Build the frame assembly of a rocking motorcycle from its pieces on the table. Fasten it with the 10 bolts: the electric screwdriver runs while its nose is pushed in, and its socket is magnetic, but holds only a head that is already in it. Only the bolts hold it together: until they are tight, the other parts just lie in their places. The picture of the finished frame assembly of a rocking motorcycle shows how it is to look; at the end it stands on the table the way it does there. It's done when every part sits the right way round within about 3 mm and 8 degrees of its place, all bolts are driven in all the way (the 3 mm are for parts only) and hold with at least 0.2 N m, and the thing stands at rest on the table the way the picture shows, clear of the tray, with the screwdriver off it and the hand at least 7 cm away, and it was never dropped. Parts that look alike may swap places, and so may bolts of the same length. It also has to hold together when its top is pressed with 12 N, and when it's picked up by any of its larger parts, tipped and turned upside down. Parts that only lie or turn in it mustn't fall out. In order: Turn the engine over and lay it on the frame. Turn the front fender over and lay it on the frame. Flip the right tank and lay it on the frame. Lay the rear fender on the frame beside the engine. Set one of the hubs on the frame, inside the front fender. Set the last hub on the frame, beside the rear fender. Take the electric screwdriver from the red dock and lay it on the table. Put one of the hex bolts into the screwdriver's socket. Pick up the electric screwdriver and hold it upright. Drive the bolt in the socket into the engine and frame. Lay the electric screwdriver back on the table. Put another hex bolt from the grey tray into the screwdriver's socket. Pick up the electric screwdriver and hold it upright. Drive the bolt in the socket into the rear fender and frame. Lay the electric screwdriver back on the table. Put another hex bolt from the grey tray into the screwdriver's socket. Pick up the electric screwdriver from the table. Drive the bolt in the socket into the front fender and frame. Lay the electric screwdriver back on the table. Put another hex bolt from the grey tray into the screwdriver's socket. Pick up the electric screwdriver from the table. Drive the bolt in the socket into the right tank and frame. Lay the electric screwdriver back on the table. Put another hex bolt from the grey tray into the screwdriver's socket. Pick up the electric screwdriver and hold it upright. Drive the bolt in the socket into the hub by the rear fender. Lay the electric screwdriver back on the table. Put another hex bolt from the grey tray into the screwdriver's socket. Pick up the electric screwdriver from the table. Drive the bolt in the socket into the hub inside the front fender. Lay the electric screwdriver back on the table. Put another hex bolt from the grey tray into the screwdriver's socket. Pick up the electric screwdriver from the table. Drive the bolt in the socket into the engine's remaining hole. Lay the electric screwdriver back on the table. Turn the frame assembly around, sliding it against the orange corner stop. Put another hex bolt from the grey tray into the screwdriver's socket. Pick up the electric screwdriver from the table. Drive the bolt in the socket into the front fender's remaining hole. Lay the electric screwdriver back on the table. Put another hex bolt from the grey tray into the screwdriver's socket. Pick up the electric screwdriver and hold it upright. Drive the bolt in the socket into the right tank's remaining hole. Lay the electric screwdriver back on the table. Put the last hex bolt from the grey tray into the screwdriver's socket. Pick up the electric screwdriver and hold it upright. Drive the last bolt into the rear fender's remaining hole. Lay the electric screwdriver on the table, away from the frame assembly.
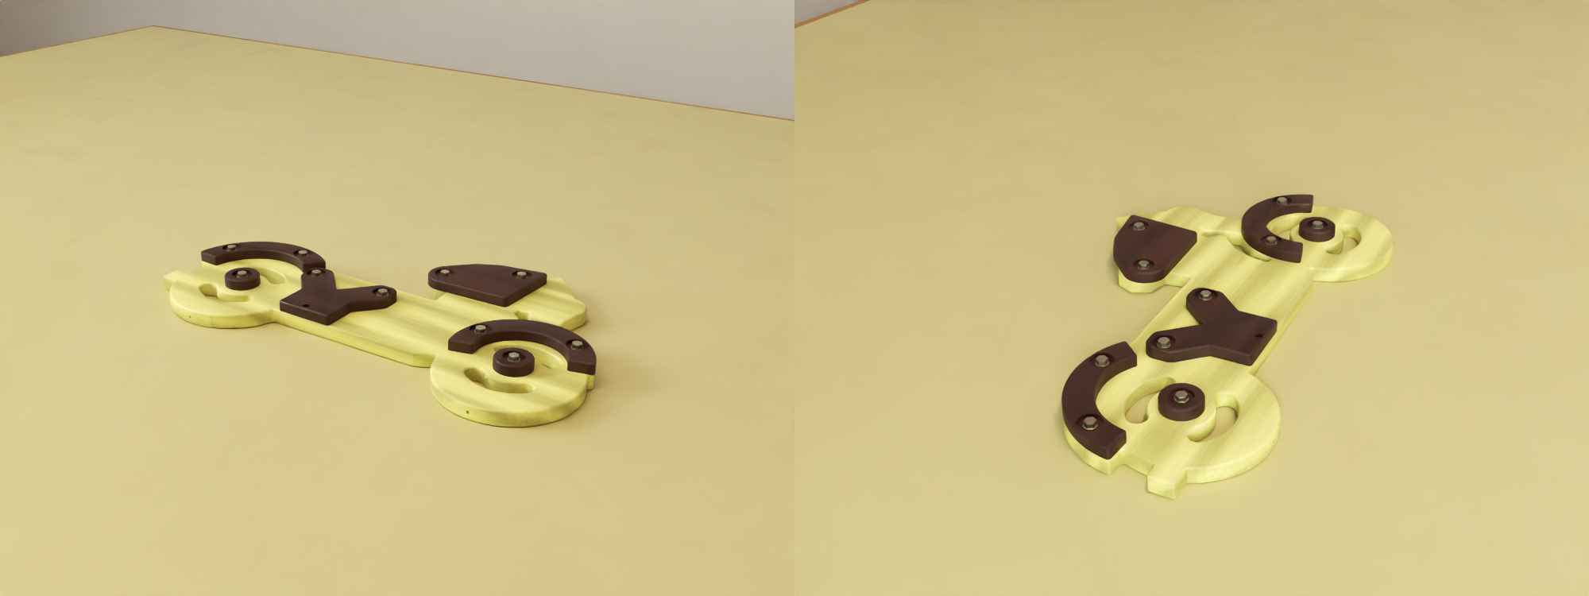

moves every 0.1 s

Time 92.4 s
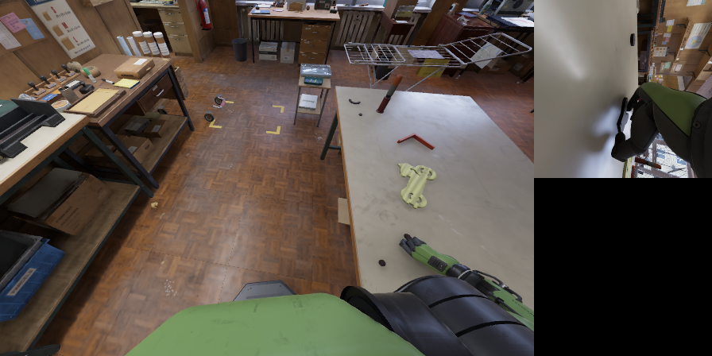C554 R645673301532562572409498542028t516517607i516577607m506544574r490541566e618589226 E495554

Rt501505499i501495499m500500497r500500497
Rt501507499i501493498
Rm500500497r500500497
Rt501506499i501495499m500500497r500500497
Rm500500497
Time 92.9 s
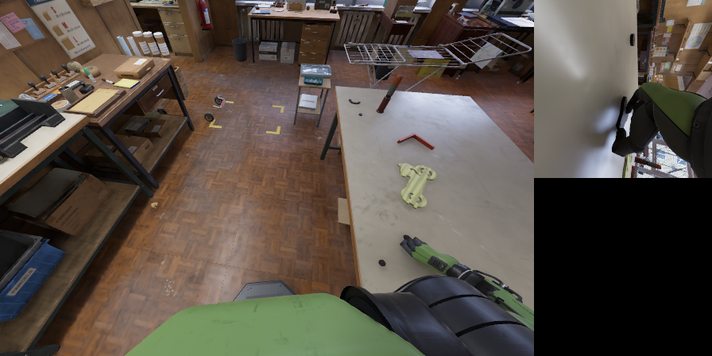C554 R645673301532562572409498542020t517523606i517571606m506544570r490541562e618589226 E495554

Rt501506498i501495499m500500497r500500497
Ri501494499m500500497
Rt501507498m500500497r500501497
Rm500500497
Rm501500497r500501498
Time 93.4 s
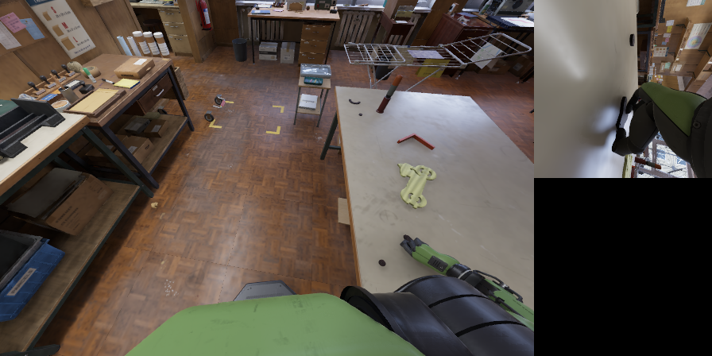C554 R645673301532562572409498542019t517523606i517570607m506544565r490541558e618589226 E495554

Rm500501498r500501498
hold
Rm500501499r500501499
R500499500500500501500
R500495500499499504500
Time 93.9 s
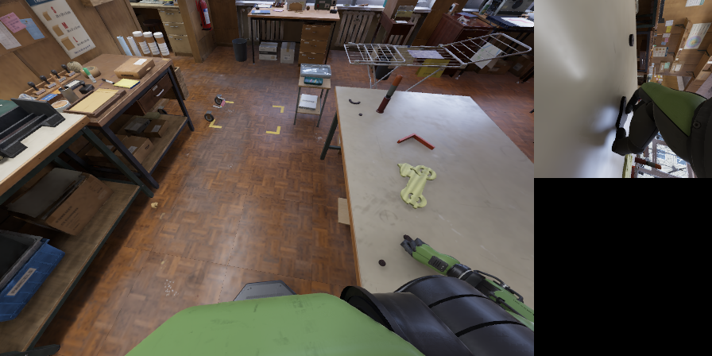C554 R645673301531562572409497541018t517524606i517569606m506545563r490543556e618589226 E495554

R500492500498500507500t500508498i501494499
R500493500497502511500i501494499
R500494499496505513500
R499495499495507515500
R499495500495507516500i501493497
